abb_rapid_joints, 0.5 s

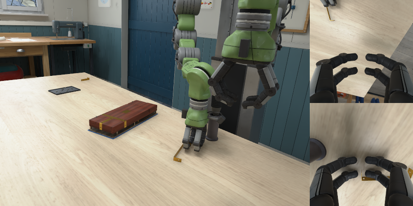R joints -51 3 52 40 39 -116 63, 380 172 -2, 0 0 -100, 89 45 0, 16, tips 18 -16 131, 18 16 130, -18 16 131, -18 -16 130. L joints 25 25 78 12 64 -153 -30, 555 419 260, 0 0 -100, -34 94 0, 16, tips 19 16 130, 18 -16 131, -18 -16 131, -18 16 130. Torso joints 670. Base. Camera 1007 680 423, -62 -72 -32, -77 64 5
T_ROB_R: MoveAbsJ [-51.0,2.6,52.0,40.1,38.6,-116.0,63.0], vmax, fine, tool0;
T_ROB_R: g_MoveTo 16.1;
T_ROB_R: Set_thumb [18.4,-16.4,131.0];
T_ROB_R: Set_index [18.4,15.6,130.2];
T_ROB_R: Set_middle [-18.4,15.6,130.7];
T_ROB_R: Set_ring [-18.4,-15.7,130.2];
T_ROB_L: MoveAbsJ [24.8,25.3,77.5,12.2,64.5,-153.5,-30.2], vmax, fine, tool0;
T_ROB_L: g_MoveTo 15.6;
T_ROB_L: Set_thumb [18.8,15.9,130.1];
T_ROB_L: Set_index [18.4,-15.7,130.8];
T_ROB_L: Set_middle [-18.4,-16.0,130.9];
T_ROB_L: Set_ring [-18.4,15.7,130.2];
Set_torso [670.4];
Set_base [0.0,0.0,0.0];

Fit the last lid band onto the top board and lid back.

T_ROB_R: MoveAbsJ [-50.4,1.4,59.8,38.2,42.5,-123.0,74.3], vmax, fine, tool0;
T_ROB_R: g_MoveTo 15.8;
T_ROB_R: Set_index [18.4,15.1,130.1];
T_ROB_R: Set_middle [-18.4,15.9,130.9];
T_ROB_R: Set_ring [-18.4,-15.0,130.1];
T_ROB_L: g_MoveTo 15.2;
T_ROB_L: Set_thumb [18.8,15.5,130.1];
T_ROB_L: Set_index [18.4,-15.9,130.9];
T_ROB_L: Set_middle [-18.4,-16.2,131.0];
T_ROB_L: Set_ring [-18.4,15.4,130.1];
Set_base [-0.1,0.1,0.0];
